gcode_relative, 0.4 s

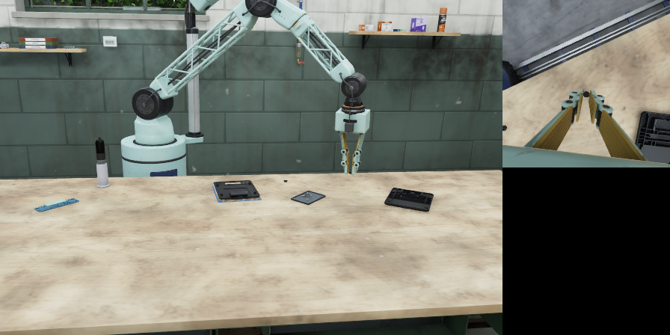R 641 622 56, -4 9 -100, 82 57 2, 16. Base. Camera 1949 -577 580, -83 47 -29, 49 87 2

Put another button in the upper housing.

G91 G1 X-27.9 Y-77.0 Z17.5 A-0.5 B-1.6 C8.1 S12.2
